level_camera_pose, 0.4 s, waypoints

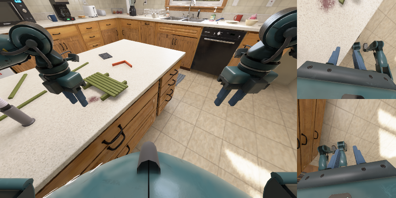R 265 248 234, -1 100 0, 100 1 0, 40. L -264 272 259, 0 100 0, 95 0 -30, 40. Base. Head 0 45. Camera 423, 0 71 71, 100 0 0
R566562309499600500600501500040 L434568315500600500595500470040 B500500500 E500500

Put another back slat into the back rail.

R566562309500600500600500500040 L428556321504600499595496470040 E499500
